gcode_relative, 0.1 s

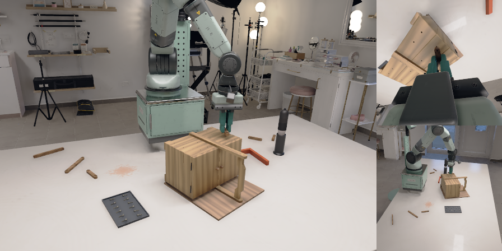R 351 89 193, 0 -1 -100, 22 97 0, 12. Camera 1160 -374 549, -87 35 -35, 37 93 2

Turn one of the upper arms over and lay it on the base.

G91 G1 X-0.4 Y0.7 Z-0.9 A0.0 B0.0 C0.0 S6.4
